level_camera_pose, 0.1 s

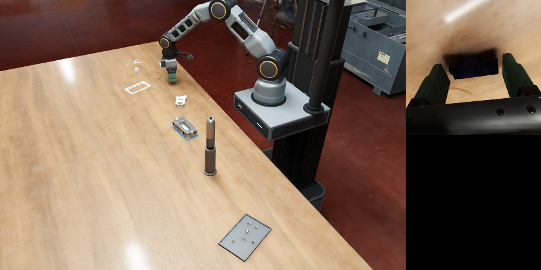R -158 902 1656, 4 100 0, 14 0 -99, 78. Base. Camera 934, 0 61 79, 100 0 0
R460725664504600500514500401078 B500500500

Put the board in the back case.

R461726664504600500514500401075
